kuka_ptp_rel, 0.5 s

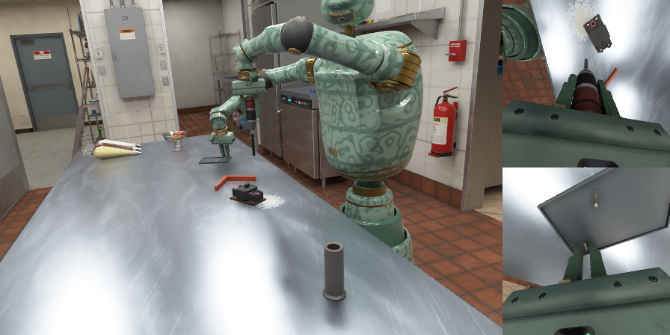R joints 89 69 -117 66 -111 74 -75, 418 -614 18, -13 -18 -97, 81 -58 0, 13. L joints 121 -1 -101 85 143 -98 5, 432 -75 287, 1 1 -100, 95 -30 0, 34. Torso joints 295. Base. Camera 804 1164 480, -27 -92 -28, -95 30 -8

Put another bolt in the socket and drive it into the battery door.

R: PTP_REL {A1 1.81, A2 1.02, A3 -0.15, A4 1.44, A5 -1.26, A6 1.90, A7 -0.37}
R: GRIP(15.4)
L: PTP_REL {A1 0.04, A2 0.10, A3 0.01, A4 0.20, A5 -0.04, A6 0.07, A7 0.07}
L: GRIP(23.6)
